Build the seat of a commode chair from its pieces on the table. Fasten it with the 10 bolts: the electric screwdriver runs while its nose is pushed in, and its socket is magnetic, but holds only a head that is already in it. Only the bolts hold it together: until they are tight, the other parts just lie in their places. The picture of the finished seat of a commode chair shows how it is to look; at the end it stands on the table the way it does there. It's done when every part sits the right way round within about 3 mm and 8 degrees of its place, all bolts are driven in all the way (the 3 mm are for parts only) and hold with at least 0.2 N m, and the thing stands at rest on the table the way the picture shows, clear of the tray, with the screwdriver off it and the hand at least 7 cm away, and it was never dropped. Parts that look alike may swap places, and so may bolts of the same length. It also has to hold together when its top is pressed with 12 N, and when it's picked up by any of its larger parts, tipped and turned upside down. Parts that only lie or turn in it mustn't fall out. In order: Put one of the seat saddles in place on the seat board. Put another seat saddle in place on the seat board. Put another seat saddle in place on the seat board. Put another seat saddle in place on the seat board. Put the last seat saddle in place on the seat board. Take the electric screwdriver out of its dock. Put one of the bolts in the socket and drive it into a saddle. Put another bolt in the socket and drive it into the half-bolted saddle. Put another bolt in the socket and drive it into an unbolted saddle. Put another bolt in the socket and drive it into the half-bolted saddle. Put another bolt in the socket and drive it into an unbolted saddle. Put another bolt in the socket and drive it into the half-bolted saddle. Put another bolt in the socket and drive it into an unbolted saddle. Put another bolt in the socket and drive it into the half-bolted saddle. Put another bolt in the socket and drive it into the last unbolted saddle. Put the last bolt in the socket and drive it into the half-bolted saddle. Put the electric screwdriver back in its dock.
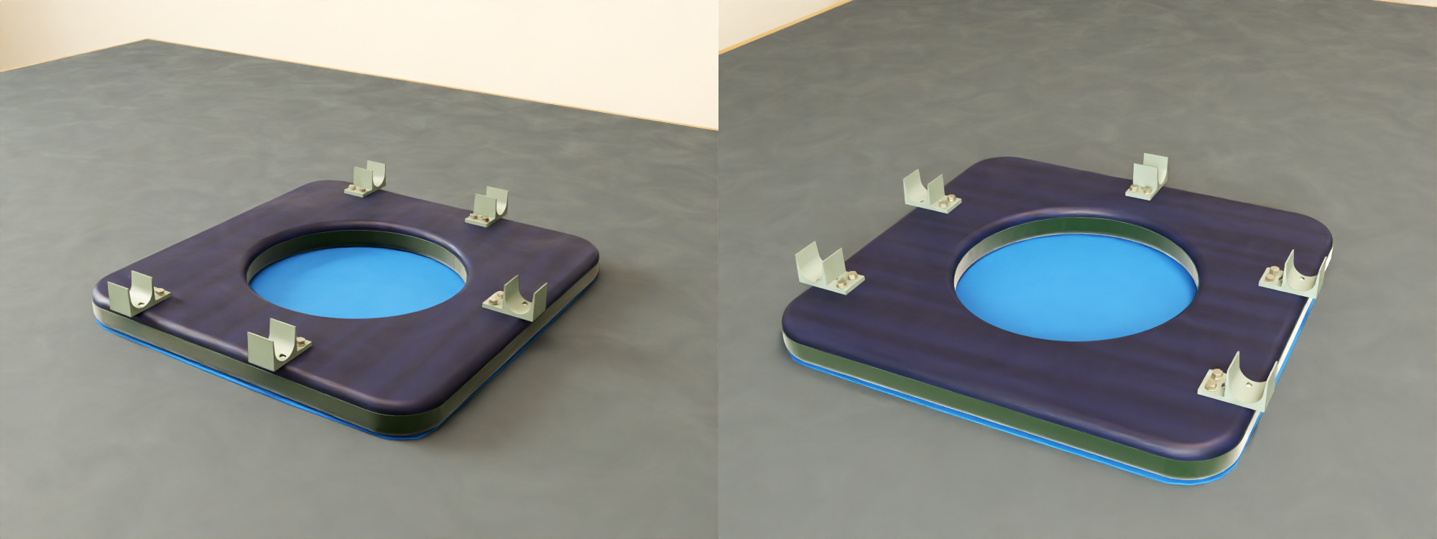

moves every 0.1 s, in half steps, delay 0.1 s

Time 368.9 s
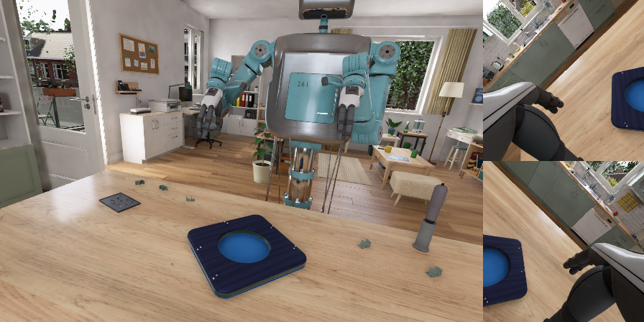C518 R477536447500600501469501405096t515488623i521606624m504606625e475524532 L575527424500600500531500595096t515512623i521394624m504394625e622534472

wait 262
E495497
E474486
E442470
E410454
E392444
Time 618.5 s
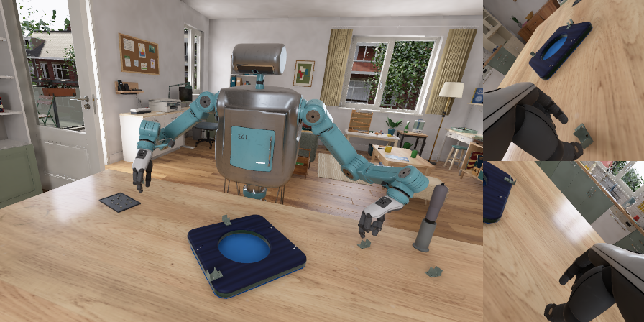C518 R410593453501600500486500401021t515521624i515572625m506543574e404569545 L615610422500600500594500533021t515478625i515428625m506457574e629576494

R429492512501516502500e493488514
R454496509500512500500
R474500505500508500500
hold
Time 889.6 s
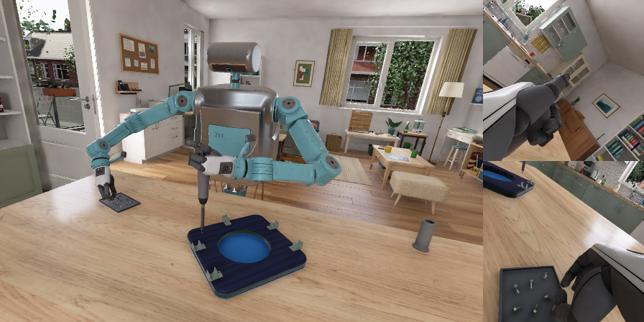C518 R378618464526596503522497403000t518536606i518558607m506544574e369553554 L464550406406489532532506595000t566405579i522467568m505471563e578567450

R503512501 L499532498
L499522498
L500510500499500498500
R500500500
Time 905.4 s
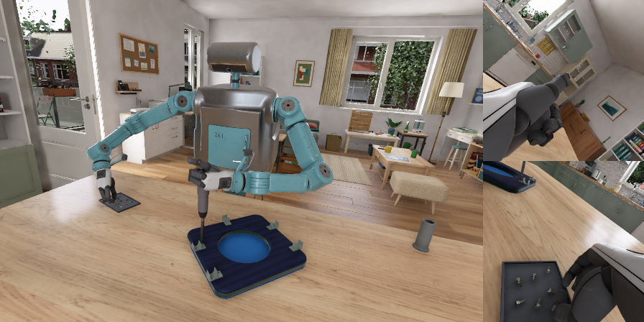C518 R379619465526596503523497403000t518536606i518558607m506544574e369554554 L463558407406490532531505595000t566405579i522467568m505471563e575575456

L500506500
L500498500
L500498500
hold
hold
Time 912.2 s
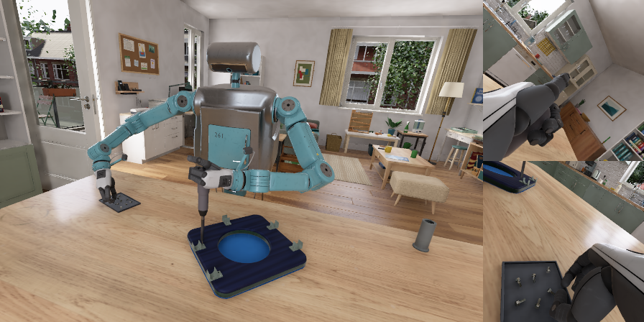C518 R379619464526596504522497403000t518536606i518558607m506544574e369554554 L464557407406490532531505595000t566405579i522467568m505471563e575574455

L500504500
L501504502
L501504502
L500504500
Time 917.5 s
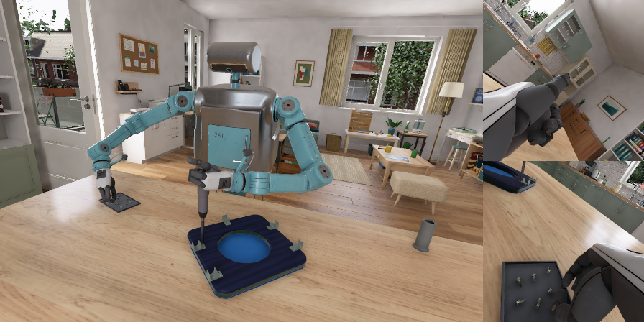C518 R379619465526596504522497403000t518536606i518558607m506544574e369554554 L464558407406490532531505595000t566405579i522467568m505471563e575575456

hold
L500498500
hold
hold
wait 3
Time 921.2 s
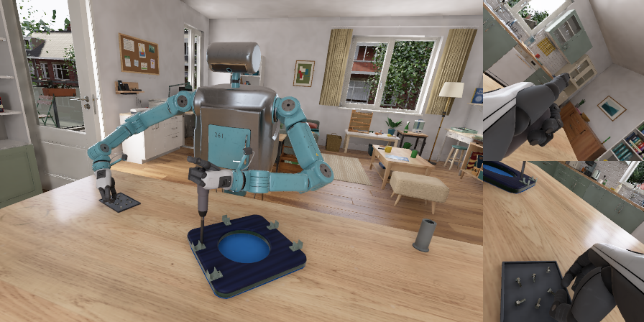C518 R379619464526596504523497403000t518536606i518558607m506544574e369554554 L464557407406490532531505595000t566405579i522467568m505471563e575574455

L500504500
L500504500
L500504500
L500506500
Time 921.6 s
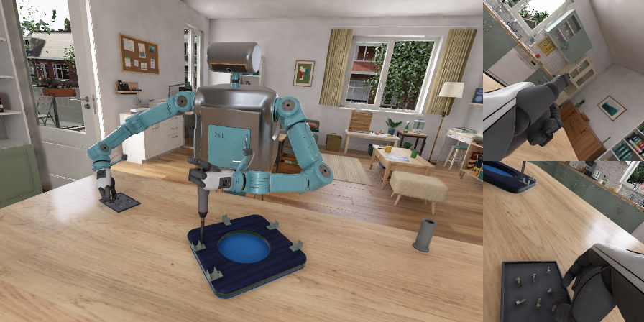C518 R379619464526596504522497403000t518536606i518558607m506544574e369554554 L464558407406490532531505595000t566405579i522467568m505471563e574575456

L500506500
L500506500
L500506500
L500506500
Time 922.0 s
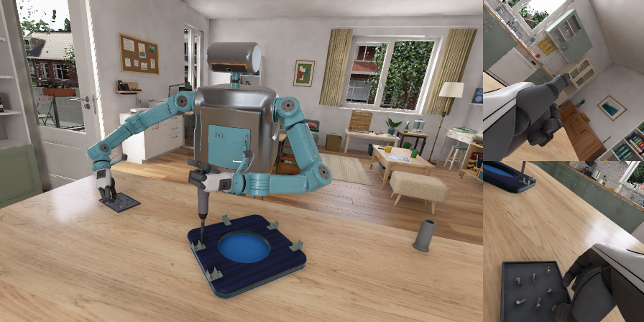C518 R379619464526596504522497403000t518536606i518558607m506544574e369554554 L464559407406490532531505595000t566405579i522467568m505471563e574576457

L500504500
L500498500
hold
hold
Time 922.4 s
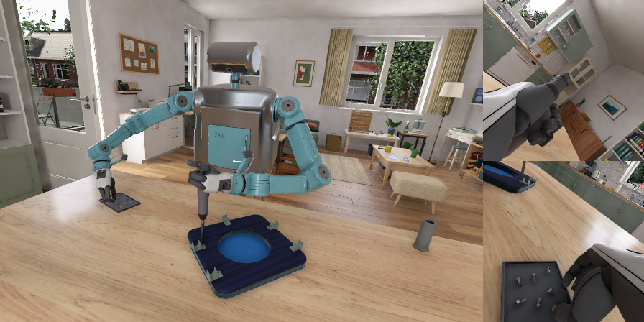C518 R379619464526596504522497403000t518536606i518558607m506544574e369554554 L464560407406490532531504595000t566405579i522467568m505471563e574576457

hold
hold
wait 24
L501504502
L501510502
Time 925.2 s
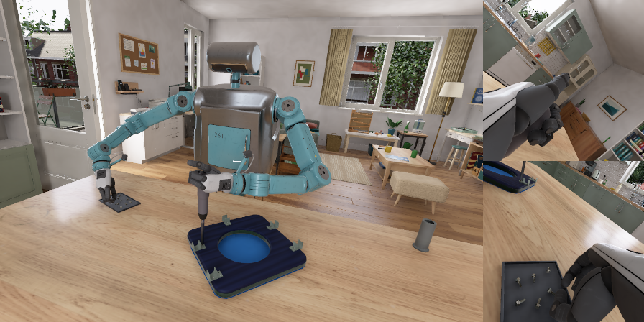C518 R379619464526596504522497403000t518536606i518558607m506544574e369554554 L464559407406490532531505595000t566405579i522467568m505471563e574576458

L500518500
L500520500
L500516500
hold
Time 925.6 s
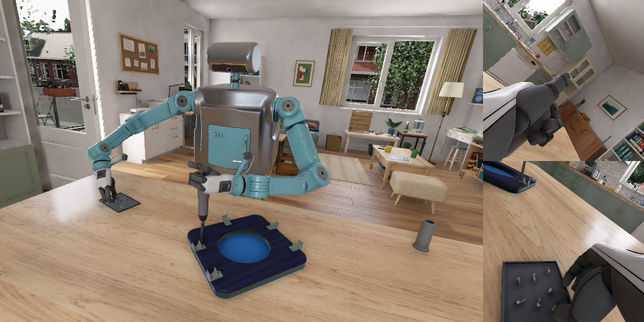C518 R379619465526596503523497403000t518536606i518558607m506544574e369554554 L464561407406491532531505595000t566405579i522467568m505471563e573577458

hold
hold
hold
hold
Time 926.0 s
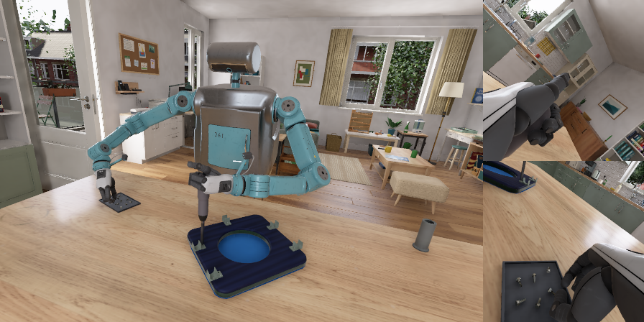C518 R379619465526596503522497403000t518536606i518558607m506544574e369554554 L464561407406491532531505595000t566405579i522467568m505471563e573577458

L500512500
hold
hold
L500512500
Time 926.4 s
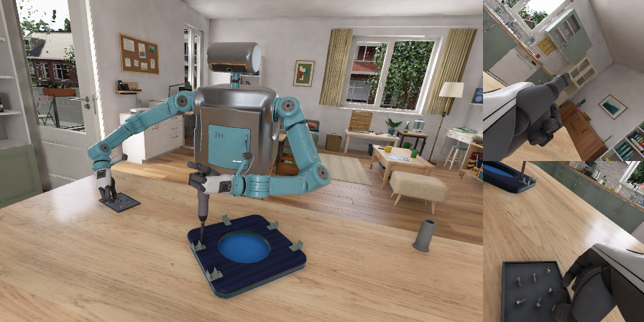C518 R379619465526596503522497403000t518536606i518558607m506544574e369554554 L464561407406491532531505595000t566405579i522467568m505471563e573577458

hold
L500512500
hold
L500514500
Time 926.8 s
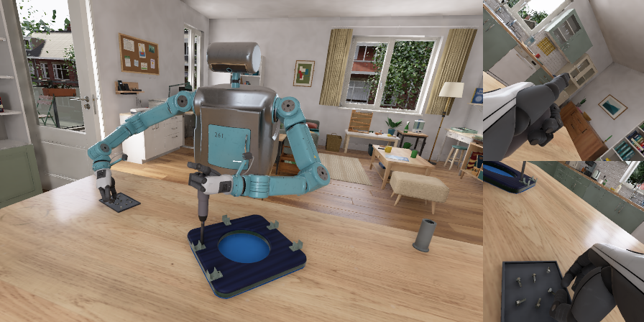C518 R379619465526596503523497403000t518536606i518558607m506544574e369554554 L464561407406491532531505595000t566405579i522467568m505471563e573577458

hold
L500512500
hold
L500512500
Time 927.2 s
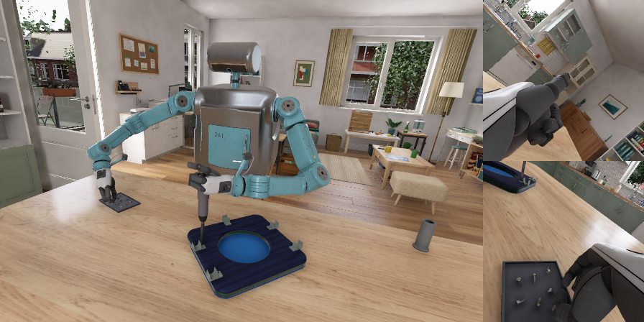C518 R379619465526596503522497403000t518536606i518558607m506544574e369554554 L464561407406491532531505595000t566405579i522467568m505471563e573577458

hold
L500512500
hold
L500514500
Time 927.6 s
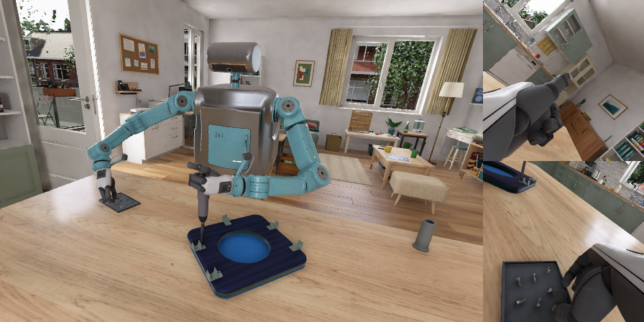C518 R379619465526596503522497403000t518536606i518558607m506544574e369554554 L464562407406491532531505595000t566405579i522467568m505471563e573577458

hold
L500512500
hold
L500512500
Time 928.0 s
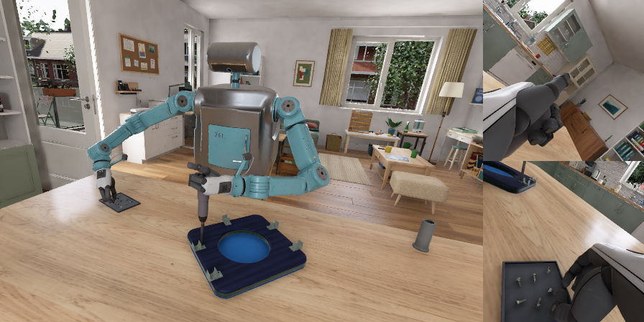C518 R379619465526596503522497403000t518536606i518558607m506544574e369554554 L464562407406491532531505595000t566405579i522467568m505471563e573577458

hold
hold
L500512500
hold
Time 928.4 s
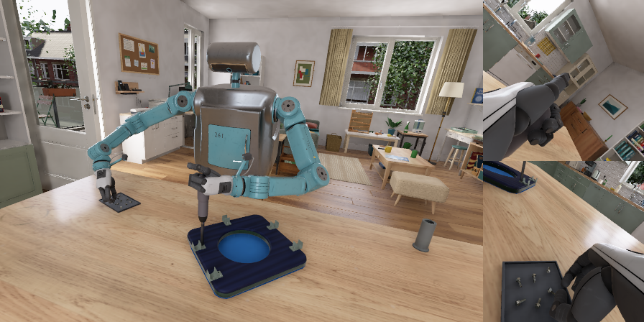C518 R379619465526596503522497403000t518536606i518558607m506544574e369554554 L464562407405491531531505595000t566405579i522467569m505470564e573578459

L500514500
hold
hold
hold
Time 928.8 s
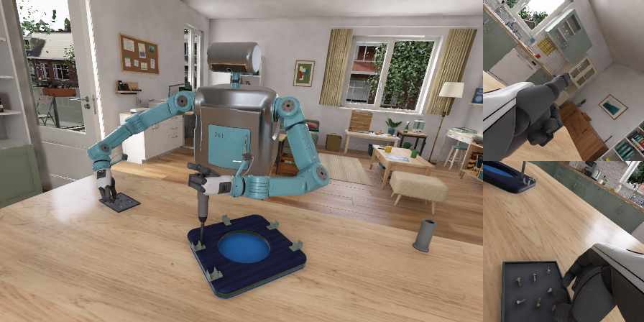C518 R379619465526596503522497403000t518536606i518558607m506544574e369554554 L464562407406492532531505595000t566405579i522467568m505471563e573578459

hold
Le417576580
hold
hold
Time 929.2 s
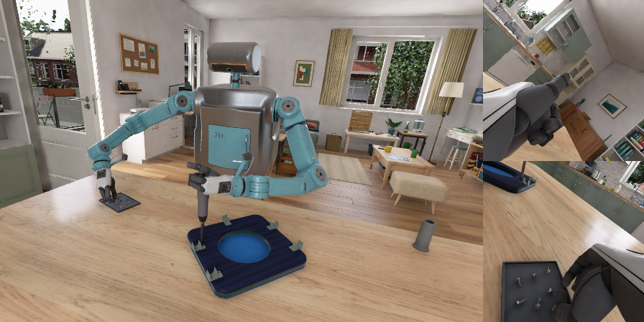C518 R379619464526596504522497403000t518536606i518558607m506544574e369554554 L463562408406491533532506594000t566405579i522467568m505471563e564586467

hold
hold
hold
hold
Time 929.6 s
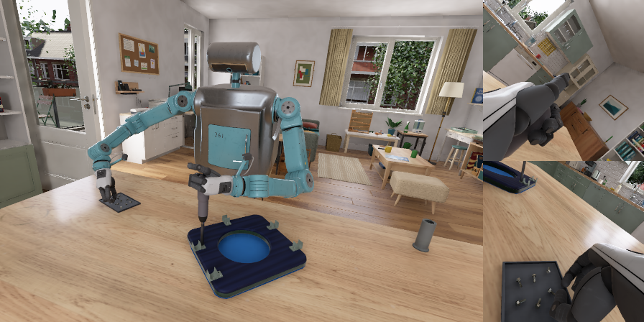C518 R379619465526596503523497403000t518536606i518558607m506544574e369554554 L464562407405492531531505595000t566405579i522467568m505471563e563586467

hold
hold
hold
hold
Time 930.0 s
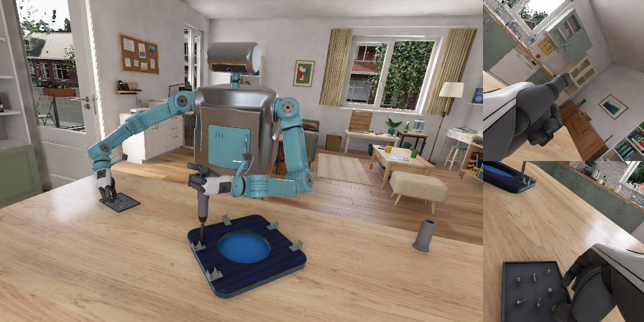C518 R379619465526596503522497403000t518536606i518558607m506544574e369554554 L464562407405492532531505595000t566405579i522467568m505471563e563586467

hold
hold
hold
hold
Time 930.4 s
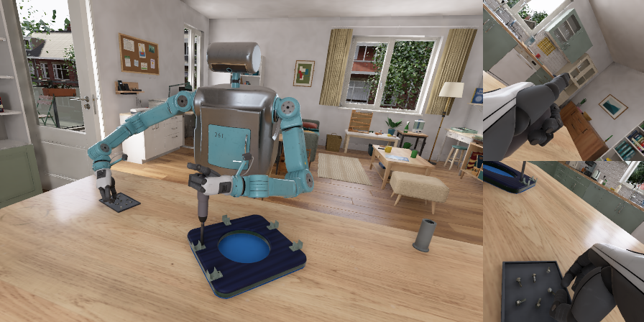C518 R379619465526596503522497403000t518536606i518558607m506544574e369554554 L464562407406492532531505595000t566405579i522467568m505471563e563586467

hold
hold
hold
hold
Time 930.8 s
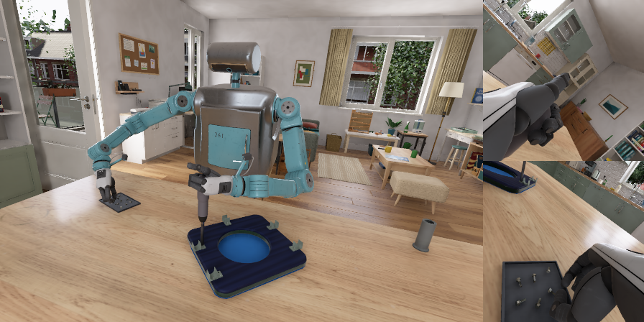C518 R379619465526596503522497403000t518536606i518558607m506544574e369554554 L464562407406492532531505595000t566405579i522467568m505471563e563586467

hold
hold
hold
hold
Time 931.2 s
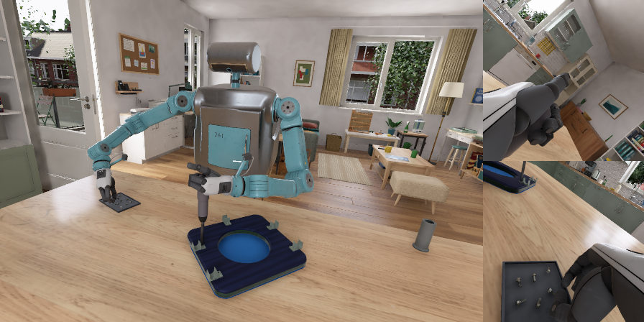C518 R379619465526596503522497403000t518536606i518558607m506544574e369554554 L464562407406492532531505595000t566405579i522467568m505471563e563586467

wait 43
L502512499
R502506499 L502510499
R504510498500502500500 L500506500
R506516499 L500496500
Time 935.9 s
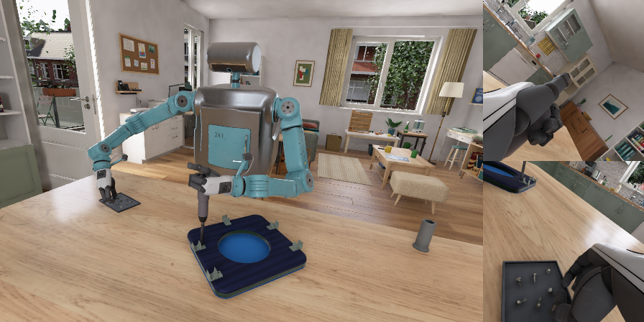C518 R379620465526596503522497402000t518536606i518558607m506544574e370554554 L464562407406491532531505595000t566405579i522467568m505471563e563586467

R509518500 L500484500
R505518502 L502472499
R503514501 L500456500
R501510502 L501462502
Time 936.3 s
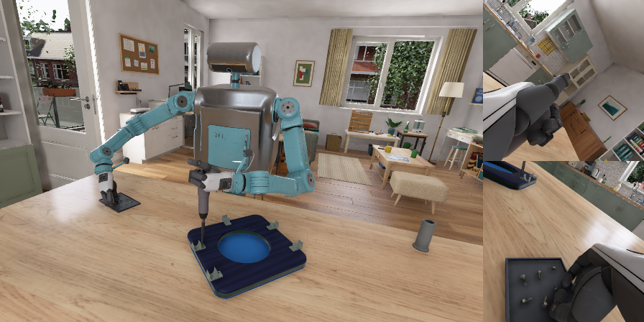C518 R380623465526596503522497402000t518536606i518558607m506544574e370556554 L464556407406490532531504595000t566405579i521467567m505471563e564585465

R500508500 L501474502
L500488500
R500506500 L500494500
Ri500500501
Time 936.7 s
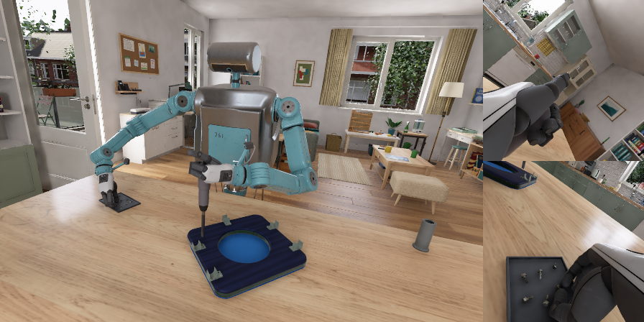C518 R380623465526596503522497402000t518536606i518558607m506544574e371556554 L464553408406490532531505595000t566405579i521467567m505471563e565583463

Rt499499501
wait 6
Ri499501500
hold
hold
hold
Rt499499502
hold
hold
hold
Rt499498501
hold
Ri500500501
Ri500500501
R499504503t500504500i501495500
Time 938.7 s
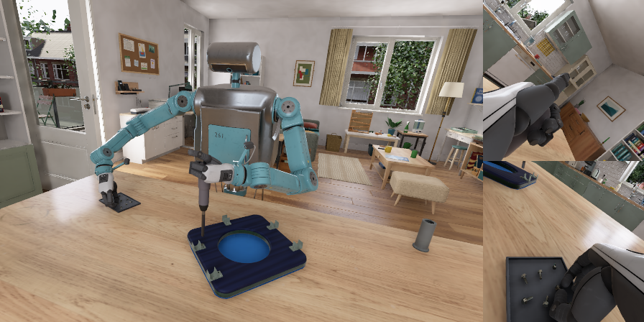C518 R380623464526596503522497402000t518536606i518558608m506544574e371556553 L464553408406490532531505595000t566405579i521467567m505471563e565583463

hold
Ri501494499
Rt500503501
R500498500
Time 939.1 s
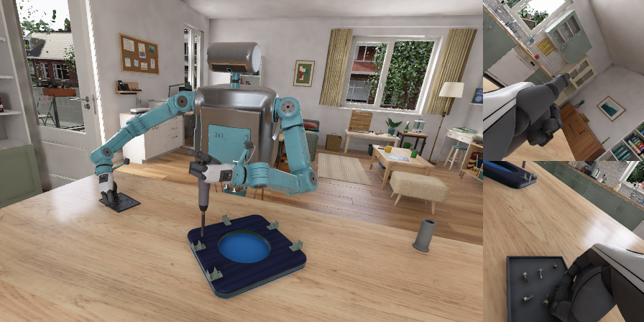C518 R380623465526596503522497402000t518540606i519553608m506544574e371556554 L464553408406490532531505595000t566405579i521467567m505471563e565583463

R500504500t500499499i500499499
R502504499t500501498i500496498m500500497
Ri500497498
R500500500t500503499i500497499m500500497
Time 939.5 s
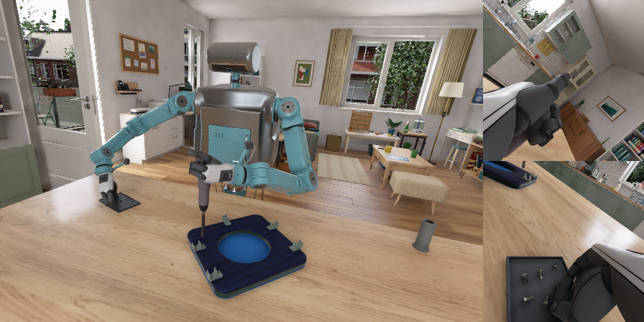C518 R380623465526596503522497402000t518539606i519552608m506544572e371556554 L464553407406490532531505595000t566405579i521467567m505471563e565583463

Rm500500497
Rm500500497
Ri501497498m500500497
Rm500500497
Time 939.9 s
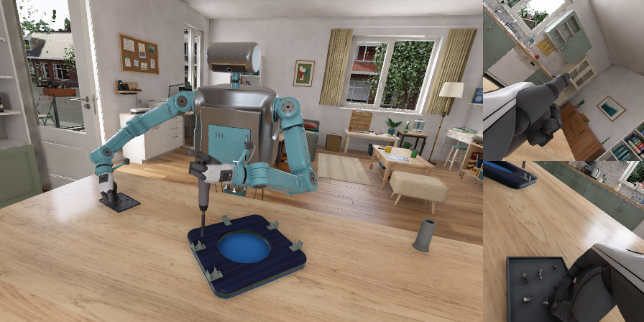C518 R380623465526596503522497402000t518539606i519552608m506544568e371556554 L464553407406490532531505595000t566405579i521467567m505471563e565583463

Rm500500497
Rm500500497
Rm500501498
R500498500t500502499
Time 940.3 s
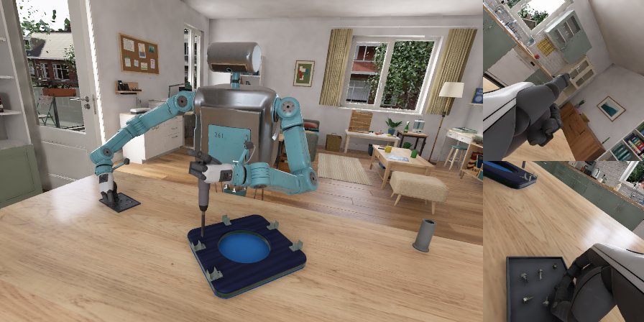C518 R380623465526596503522497402000t518539606i520552608m506544564e371556554 L464553407406490532531505595000t566405579i521467567m505471563e565583463

R500492500
R500486500i500498499m500500501
R500480500
R502478499t500501499m500499502
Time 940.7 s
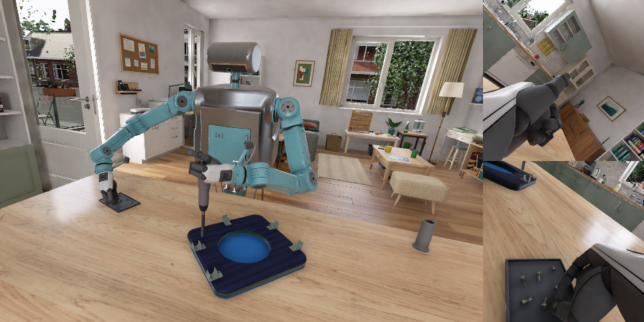C518 R380620465526596503522497402000t518539606i519552608m506545565e370554554 L464553407406490532531505595000t566405579i521467567m505471563e565583463

R500482500
R500490500
R500496500t500502499m500500501
hold
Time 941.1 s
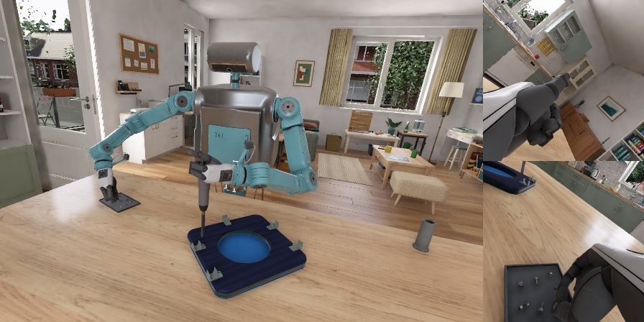C518 R380618465526596503522497402000t518539606i519552608m506544566e369553554 L464553407406490532531504595000t566405579i521467567m505471563e565583463

hold
hold
hold
Rm500500501
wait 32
Rt501502499
hold
hold
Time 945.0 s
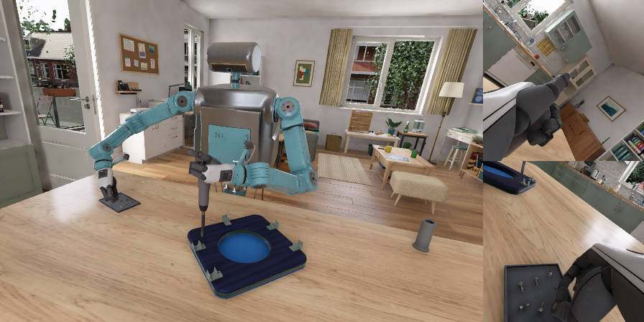C518 R380618465526596503522497402000t518539606i519552608m506544567e369553554 L464553407406490532531504595000t566405579i521467567m505471563e565583463

hold
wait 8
R500496500 L500496500
R500490500 L500486500499502498500
R500480500 L497470499499506498500
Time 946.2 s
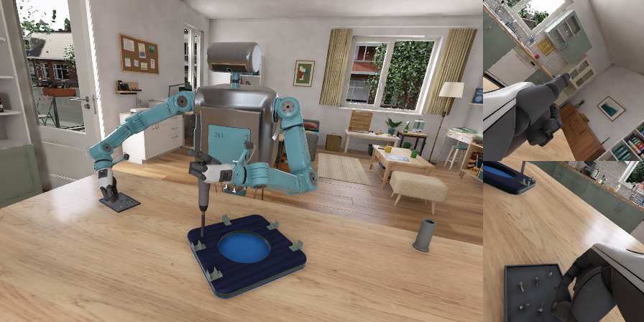C518 R380618464526596503522497402000t518539606i519552608m506544567e369552554 L464552407406490532531504595000t566405579i521467567m505471563e565583463

R504466500501502497500 L497448499500510500500e503474466
R511456495501502493500t500502499 L496432502500514500500
R521454489504502485500 L492418508499518498500
R531456480506502478500 L485420515499520498500
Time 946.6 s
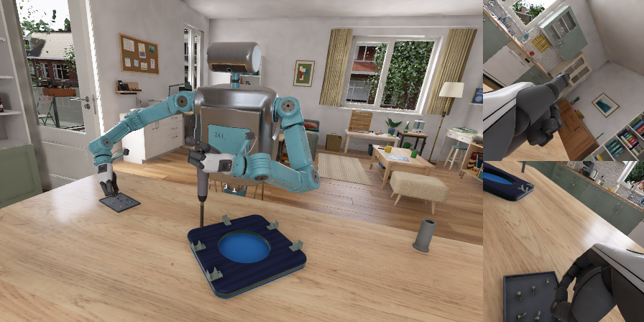C518 R382610464529595504521497402000t518539606i519552608m506544567e367549554 L463541408409489539539505592000t566405579i521467567m505471563e565577455

R543462474507502471500 L473434527500518500500
R549468472508502468500 L460456544502516499500
R553472470507502466500 L450476561500516500500
R552472469506504464500 L443490573500514500500
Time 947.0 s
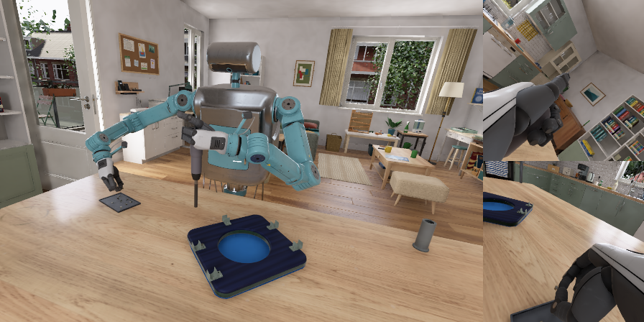C518 R393601458552585508518499402000t518539606i519552608m506544567e369554548 L456528417415489552552504585000t566405579i521467567m505471563e559573450

R552472469506504464500 L437494576500514500500
R552474469506504464500 L440488572499516498500
R553476466506504464500 L448474560499516498500
R553478466506504464500 L461454546499516498500
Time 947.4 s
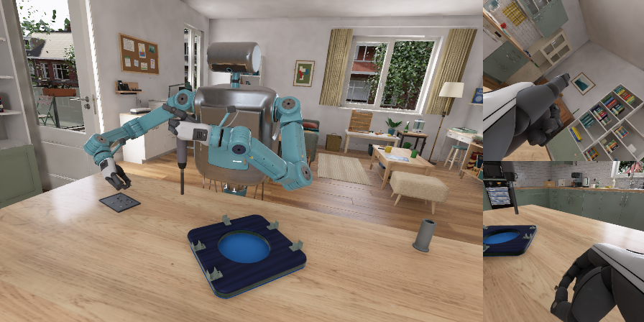C518 R404596452570571510516499401000t518539606i519552608m506544567e372561541 L445526431421489560560504580000t566405579i521467567m505471563e550573449

R554482468504502465500 L475430528500518500500
R553486470504504465500 L488416516500518500500
R553484470505504463500 L493416510499516498500e479438457
R554484470505504463500 L495430504499514498500e493436459
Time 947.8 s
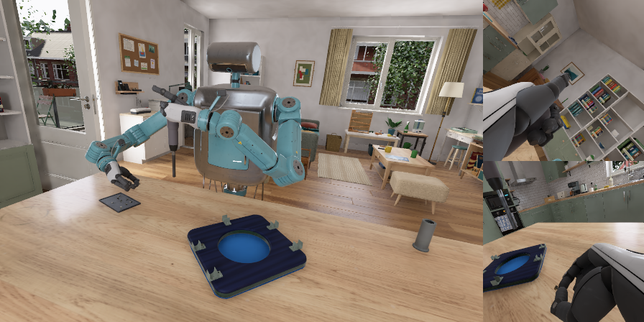C518 R416591445586550511513499401000t518539606i519552608m506544567e378569535 L440512437429488570570503571000t566405579i521467567m505471563e543563442

R556486469504504465500 L496450502500510500500
R554488470504504465500 L497470499
R554490470504504465500e535530476 L500486500
R556492469504506463500 L502494499497500499500
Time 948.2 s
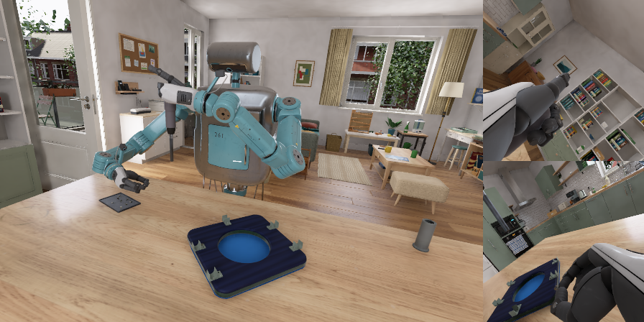C518 R428587439596525510511500401000t518539606i519552608m506544567e385575529 L439503438434488574574503567000t566405579i521467567m505471563e542557438

R555494467504506463500
R556496469504504463500 L500500500
R554496470503504466500
R553496472503504466500
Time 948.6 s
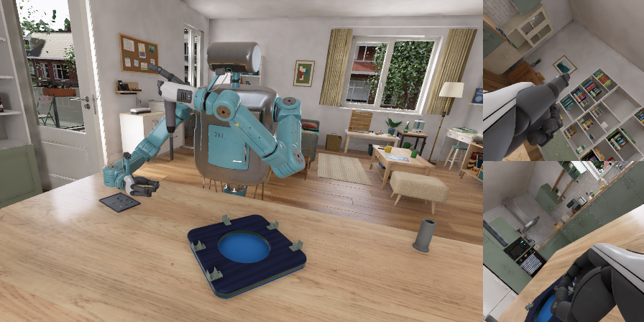C518 R440585432600499508508500400000t518539606i519552608m506544567e396583523 L439503438434488574574504567000t566405579i521467567m505471563e542557438

R550496476502504471500
R543500479502504475500
R529500487501504482500
R516500493500502491500
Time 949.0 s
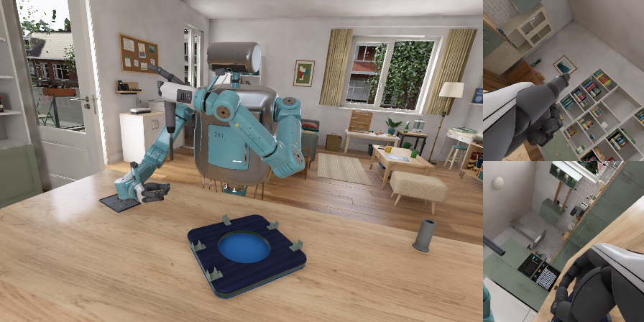C518 R450584426597477504505501400000t518539606i519552608m506544567e406587520 L440503438434488574574503567000t566405579i521467567m505471563e542557438

hold
R502500499
R500500500500500500500
hold
hold
